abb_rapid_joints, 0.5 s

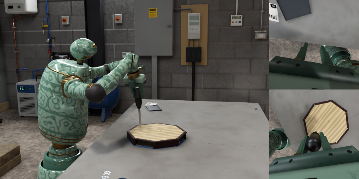R joints 110 65 -66 119 142 -113 32, 480 -248 1006, 19 29 -94, 88 -47 3, 36. L joints 99 66 -64 115 150 -140 83, 468 331 939, 0 0 -100, -34 -94 0, 40. Torso joints 183. Base. Camera 417 -1952 1373, 3 98 -19, 100 -3 -2
T_ROB_R: MoveAbsJ [109.8,65.2,-65.6,118.7,142.3,-113.0,31.8], vmax, fine, tool0;
T_ROB_R: g_MoveTo 35.8;
T_ROB_L: MoveAbsJ [98.9,66.4,-64.1,115.2,149.8,-140.0,83.2], vmax, fine, tool0;
T_ROB_L: g_MoveTo 40.1;
Set_torso [182.6];
Set_base [0.0,0.0,0.0];

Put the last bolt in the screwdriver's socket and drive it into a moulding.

T_ROB_R: MoveAbsJ [110.4,75.7,-66.5,114.5,150.9,-122.5,25.5], vmax, fine, tool0;
T_ROB_R: g_MoveTo 25.8;
Set_base [0.0,-0.1,0.0];
